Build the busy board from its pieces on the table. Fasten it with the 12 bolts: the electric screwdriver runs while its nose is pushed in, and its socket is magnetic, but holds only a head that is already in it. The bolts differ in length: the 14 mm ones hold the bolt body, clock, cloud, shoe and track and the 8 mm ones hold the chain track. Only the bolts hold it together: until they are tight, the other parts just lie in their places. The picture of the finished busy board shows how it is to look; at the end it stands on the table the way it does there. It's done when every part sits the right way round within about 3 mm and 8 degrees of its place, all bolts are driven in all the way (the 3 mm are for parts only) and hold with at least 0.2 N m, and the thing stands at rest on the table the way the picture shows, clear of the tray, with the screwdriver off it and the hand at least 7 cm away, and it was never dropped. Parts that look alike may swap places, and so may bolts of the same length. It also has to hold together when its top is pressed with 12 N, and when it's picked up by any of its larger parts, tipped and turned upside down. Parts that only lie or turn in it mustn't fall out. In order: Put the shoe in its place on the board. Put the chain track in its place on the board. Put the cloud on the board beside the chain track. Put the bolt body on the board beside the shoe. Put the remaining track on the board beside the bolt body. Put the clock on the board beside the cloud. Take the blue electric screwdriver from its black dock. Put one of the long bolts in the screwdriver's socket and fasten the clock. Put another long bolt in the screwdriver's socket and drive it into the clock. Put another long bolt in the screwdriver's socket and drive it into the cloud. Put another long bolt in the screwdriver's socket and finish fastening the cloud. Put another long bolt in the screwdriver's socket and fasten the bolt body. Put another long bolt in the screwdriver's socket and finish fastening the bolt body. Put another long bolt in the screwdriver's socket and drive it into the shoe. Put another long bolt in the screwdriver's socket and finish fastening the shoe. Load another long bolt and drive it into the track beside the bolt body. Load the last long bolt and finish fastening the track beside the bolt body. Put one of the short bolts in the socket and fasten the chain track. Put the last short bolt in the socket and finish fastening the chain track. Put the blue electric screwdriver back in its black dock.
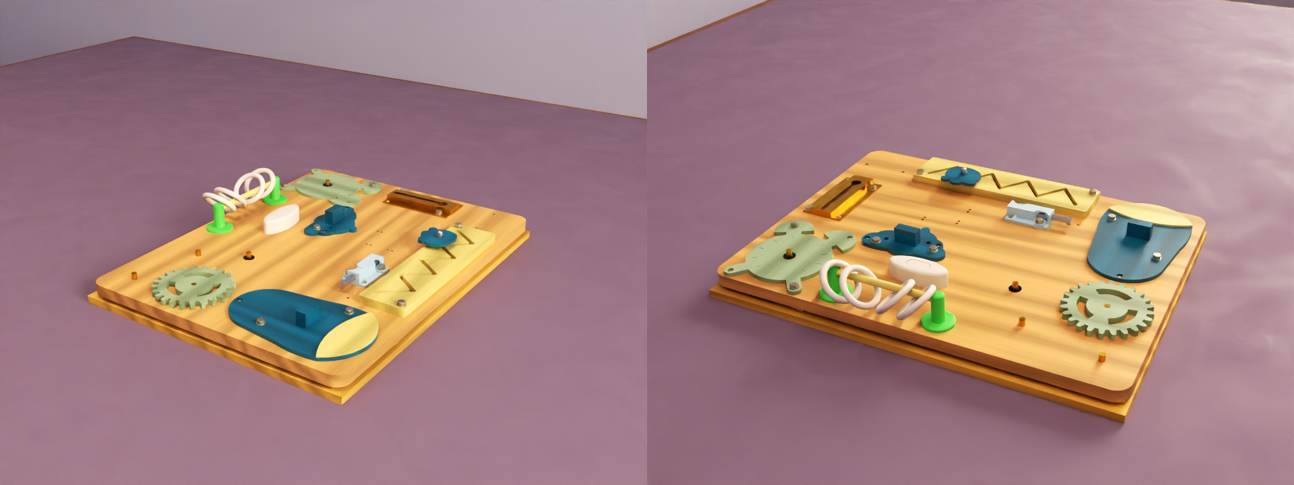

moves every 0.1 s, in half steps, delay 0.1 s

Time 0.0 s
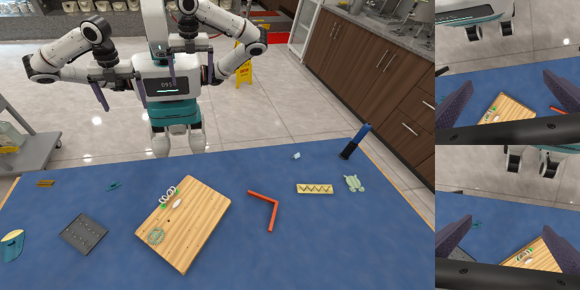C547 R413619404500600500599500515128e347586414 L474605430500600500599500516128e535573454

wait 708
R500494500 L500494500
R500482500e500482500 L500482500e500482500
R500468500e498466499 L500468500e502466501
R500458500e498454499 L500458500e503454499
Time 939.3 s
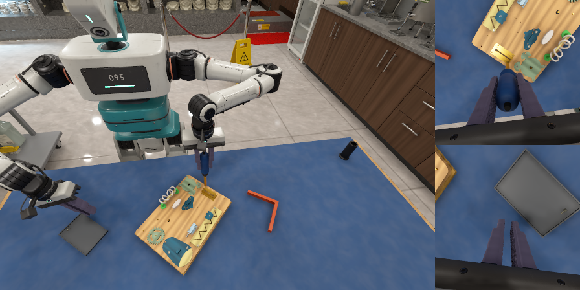C547 R380683328523597506403523501012e301608363 L489651360500600501401500484032e543589412

R435506468507556545500
R434506469504554545500
R444508473501548539500
R463518483500532526500
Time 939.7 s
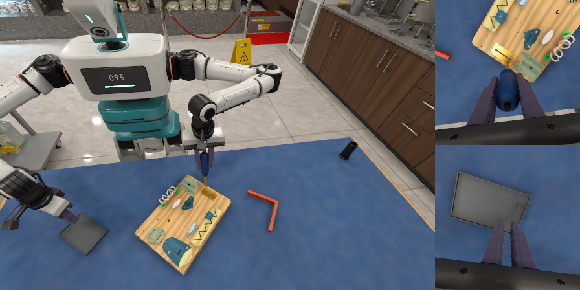C547 R366685321493600506409491540012e308607357 L489651360500600501401500484032e543589412

R483524494500514512500
R494516498500504504500
hold
hold
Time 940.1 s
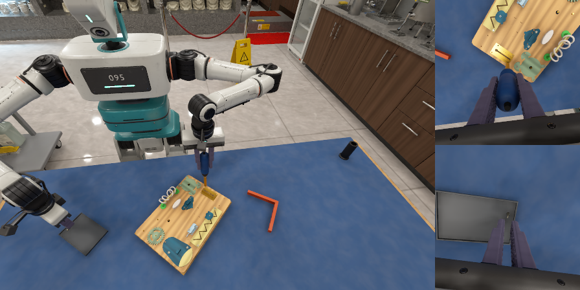C547 R364688320488599507413486547012e310608356 L489651360500600501401500484032e543589412

hold
hold
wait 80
R497506498 L500502500
R493516493500502500500 L498508499
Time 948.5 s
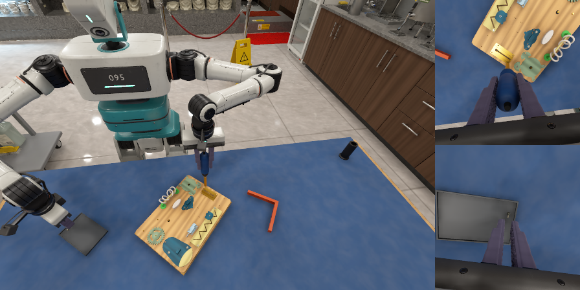C547 R363688320488599506412486546012e310608356 L489651360500600501401500484032e543589412

R492522490 L498508499
R494520494 L500504500
R497514498 L500504500
R498510499 L500504500
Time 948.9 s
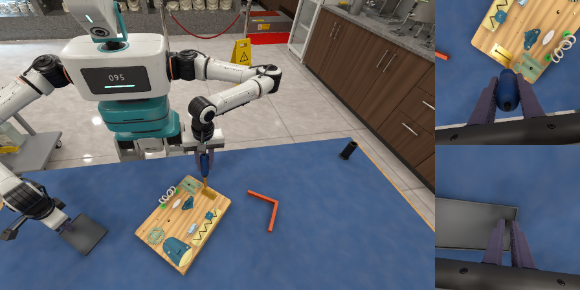C547 R362692319488599507413486547012e310610356 L488653360500600501401500484032e543590412

R500508500 L500502500
R500506500 L500502500
R500504500500500500488 L500502500
L500502500
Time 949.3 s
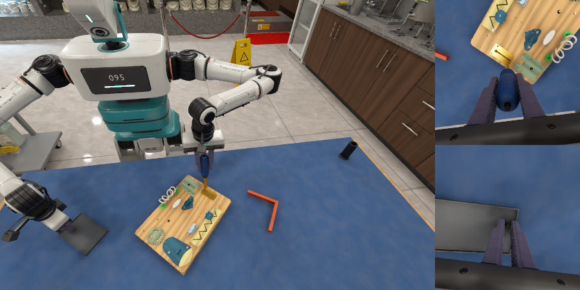C547 R362694318488599507413486547012e310610356 L489654360500600501401500484032e543590412

hold
hold
hold
hold
hold
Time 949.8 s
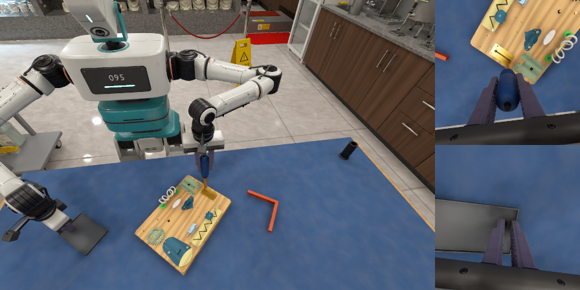C547 R362694318488599507413486547006e311610356 L489654360500600501401500484032e543590412

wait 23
L500502500
R500498500 L500504500
R501498498499500497500 L500506500
R504498498495500492500 L500508500
R507500497493500486500 L500506500
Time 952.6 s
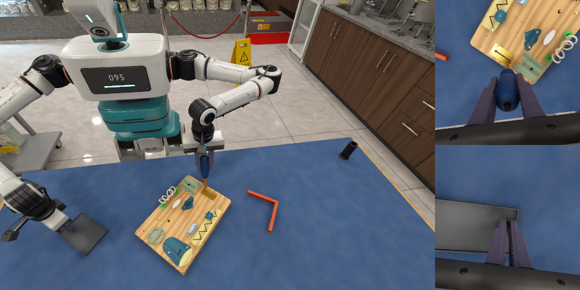C547 R362694318491599505413489547006e309610357 L488655360500600501401500484032e543590412

R507500497490500482500
R504500498493500486500
R501502498497500493514
R501502498500500500505 L500506500
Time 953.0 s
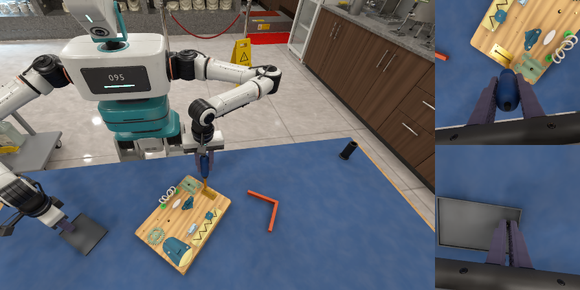C547 R363694318500600500412500548006e304610361 L488654360500600501401500484032e543590412

hold
hold
hold
hold
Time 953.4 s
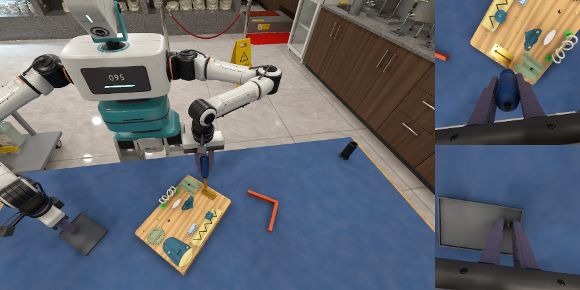C547 R363694318500600500412500548011e304610361 L488655360500600501401500484032e543590412

hold
R501500506
R506500513
R507502512 L500506500
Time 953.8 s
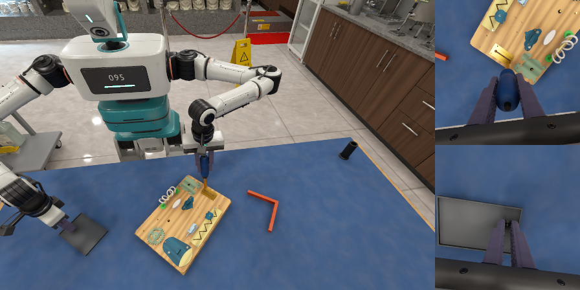C547 R364694319500600500412500548011e304610361 L488655360500600501401500484032e543590412

R504504505
R502504501
Re501494498 L500508500
R500502500500500500496
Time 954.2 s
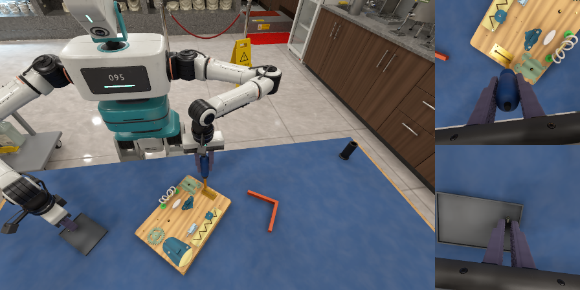C547 R364694320500600500412500547011e304610361 L488655360500600501401500484032e543590411

hold
hold
hold
hold
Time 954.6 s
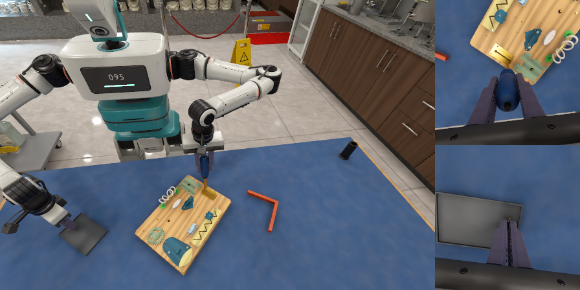C547 R364695320500600500412500547004e304610361 L488655360500600501401500484032e543590411

hold
R499500497
R498500496
R497500493
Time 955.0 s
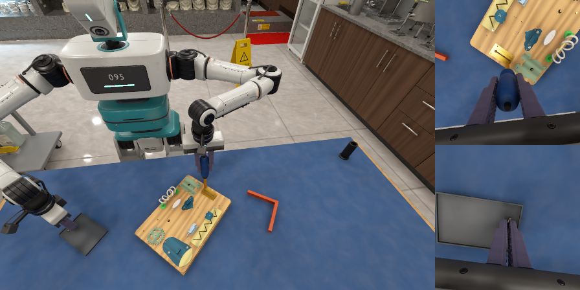C547 R364695319500600500412500547004e304610361 L488655360500600501401500484032e543590411

R497500493 L502506501
R499500494 L502508501
hold
R499500497
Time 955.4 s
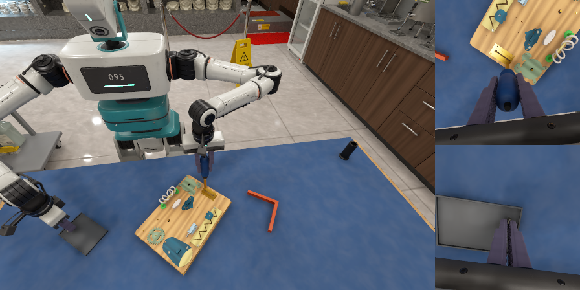C547 R364694318500600500412500548004e304610361 L489655360500600501401500484032e543590412

R499500497500502500495
R500500500
R500500500500500500500
hold
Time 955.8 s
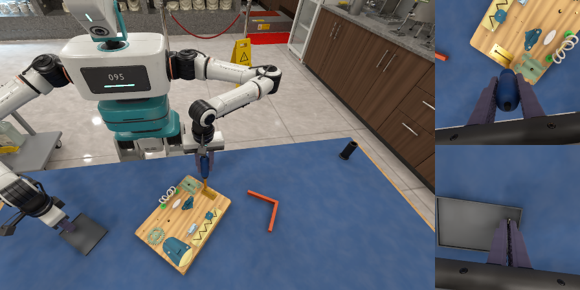C547 R364694318500600500412500548004e304610361 L489655360500600501401500484032e543590412

hold
L500506500
hold
hold
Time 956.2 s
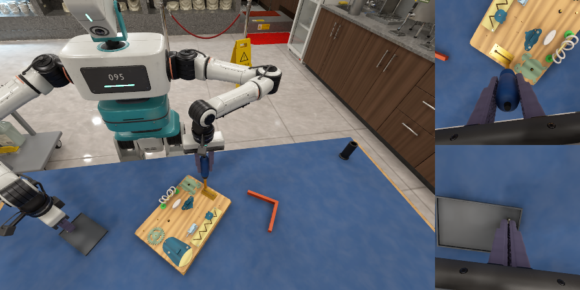C547 R364694318500600500412500548002e304610361 L488655360500600501401500484032e543590412

hold
hold
L500506500
hold
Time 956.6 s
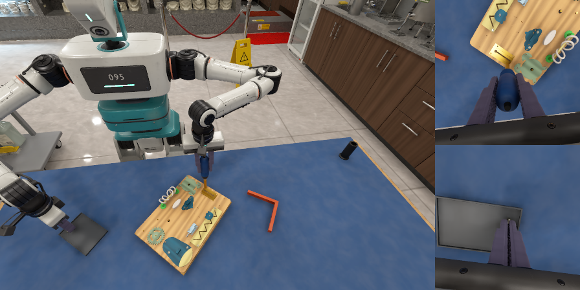C547 R363694318500600500412500548002e304610361 L488655360500600501401500484032e543590412

L500508500
hold
hold
hold
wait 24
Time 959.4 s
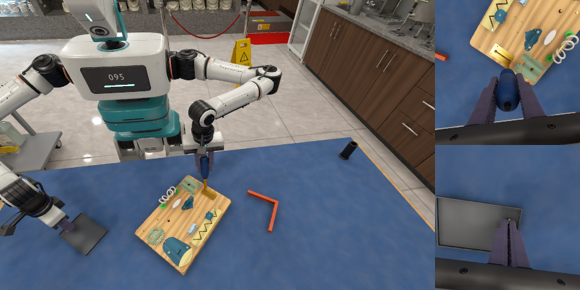C547 R363694318500600500412500548002e304610361 L488656360500600501401500484032e543590412

hold
hold
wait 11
R500496500 L500504500500496500500
R502488501 L500500500500488500500
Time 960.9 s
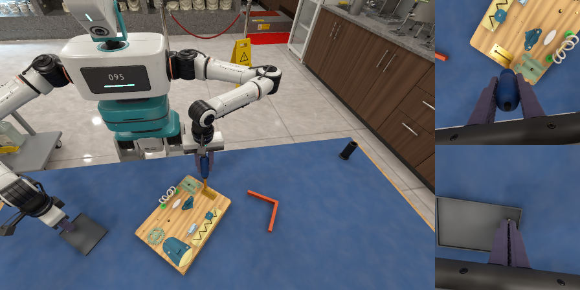C547 R363694318500600500412500548002e304610361 L488656360500600501401500484032e543590411

R509480504500494496500 L500494500500488500500
R522474510498482489500 L499490502
R540476519495466478500 L499484502
R560482529495452468500 L499478502
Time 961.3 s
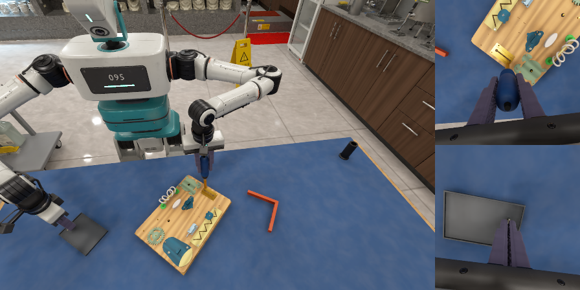C547 R367690320506600499408506539002e301608363 L488654360500600501402500478032e543590412

R574490536492442461500 L491470499
R579490537487440458500 L481456497
R573490535486444460500 L456450495500502500500
R563488531483450463500 L424454492
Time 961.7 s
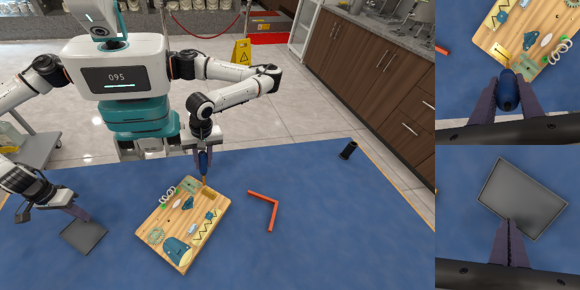C547 R383687327534594500406534496002e297611368 L485646360500600501402500478032e541587407

R548490521485464471500 L404462490500504500500
R531494515490478482500 L399464490500504500500
R527494513491482485500 L398466492500504500500
R532494516486476481500 L398468492500504500500
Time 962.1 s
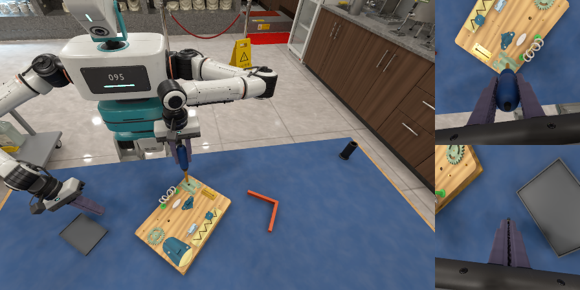C547 R393685332551586502418549470002e296613370 L465638358501600501402501481032e528582388

R547492523479468474500 L398468492499504502500e425468432
R561486530471460464500e496516514 L399468490499504502500
R563484531469460463500 L416478494
R550486525472470470500 L443494496499502502500
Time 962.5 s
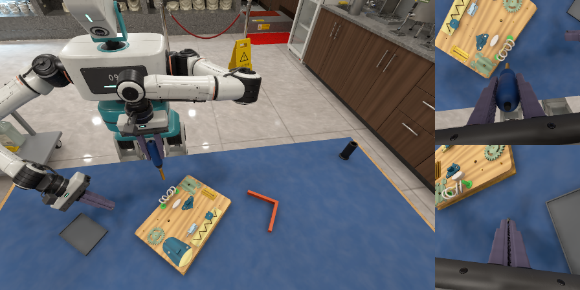C547 R404682337568574503441556442002e295617373 L443631356501600501401501484032e511575374

R536490518479480477500 L469502497
R525494513484486485500 L488502500
R527494513482484484500
R544488521474478474500
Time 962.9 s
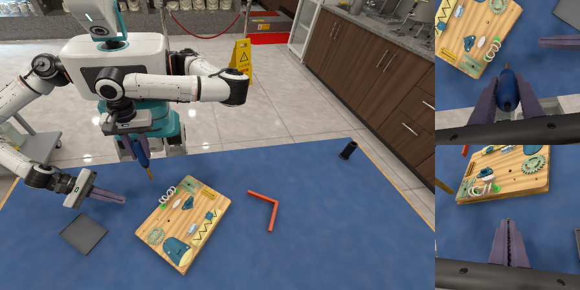C547 R412681341578562503461553425002e295621375 L437632356500600500401500484032e508575372

R557486530462474466500
R567482533452474460500
R570480536447474456500 L500498500
R567480536444476457500
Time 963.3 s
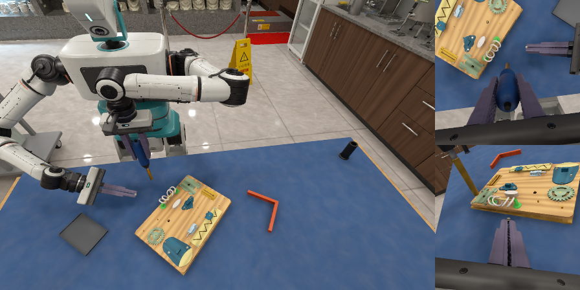C547 R425677348591541505489534407002e300635381 L437632356500600500401500484032e508576372

R556482531451482461500
R540488523464488472500
R524492515478492483500
R510496507
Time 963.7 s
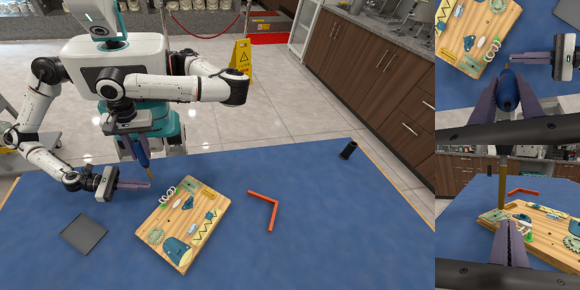C547 R436674354598518507506504400002e308648390 L437632356500600500401500484032e508576372

R502500501498500499500
hold
hold
hold
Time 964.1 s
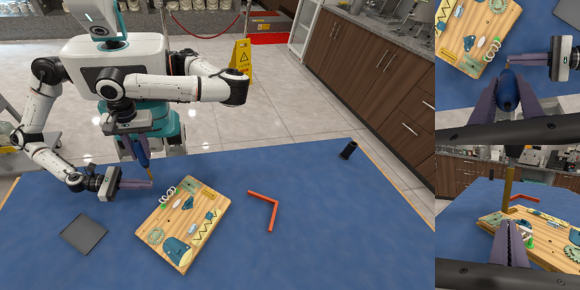C547 R437673354598517507507502400002e308648390 L437632356500600500401500484032e508576372

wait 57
L499498497
L498502492
L499506487
L499506490
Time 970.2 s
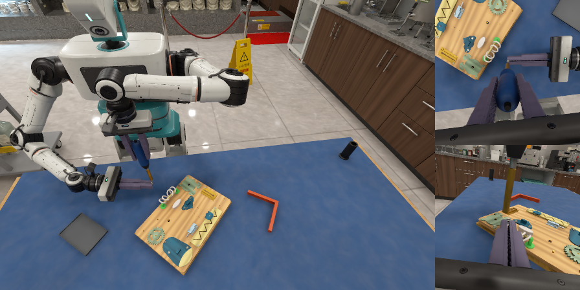C547 R437673354598517507507502400002e308648390 L436632354500600500401500484032e508576372

R500498500 L499504494
L499504497
L501504498
L500504500
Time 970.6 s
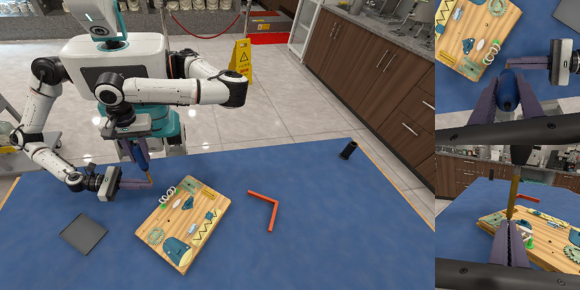C547 R437673354598517507507502400002e308648390 L436634353500600500401500484032e508577372

L500504500
L500504500
L500508500
L500512500
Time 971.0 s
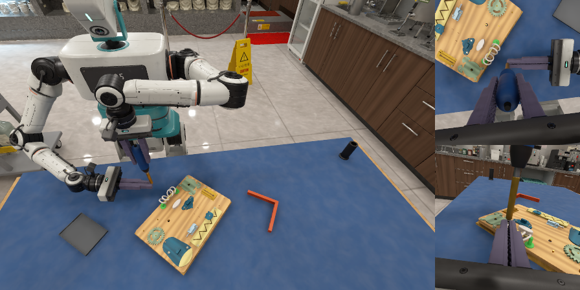C547 R436674354598518507507502400002e308648390 L436635353500600501401500484032e508577371

L500512500
hold
R502492501
hold
